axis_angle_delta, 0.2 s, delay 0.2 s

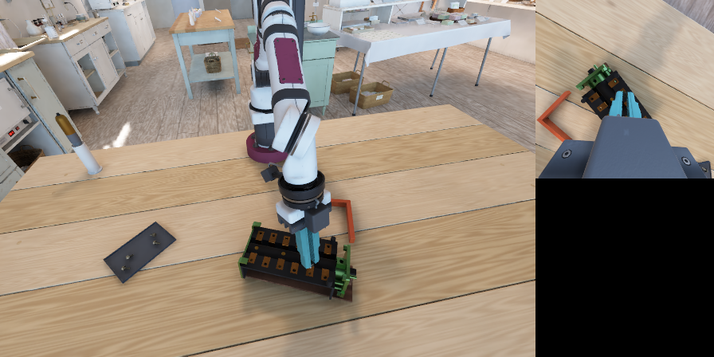R 539 -18 130, 20 9 -98, 39 -92 0, 8. Camera 762 -117 539, -74 10 -66, 17 98 -4

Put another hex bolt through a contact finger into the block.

position: 0.7 2.5 -2.0; rotation: 0.26 -0.96 0.09 0.1; gripper: 0.0
